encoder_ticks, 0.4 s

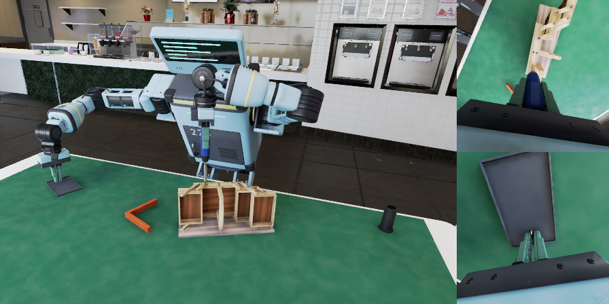R joints 85 89 -69 95 88 -75 122, 410 -582 775, 0 0 -100, 90 -43 0, 7. L joints 141 30 -82 105 112 -102 14, 443 103 1050, 0 1 -100, 91 42 0, 28. Torso joints 346. Base. Camera 1278 437 1386, -89 -27 -38, -31 95 3
3013,3056,1267,3124,3047,1195,3432,7,3653,2384,1113,3246,3320,888,2209,28,346,0,0,2048

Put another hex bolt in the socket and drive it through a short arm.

3012,3057,1266,3123,3048,1197,3430,0,3649,2385,1111,3252,3315,893,2213,0,346,0,0,2048
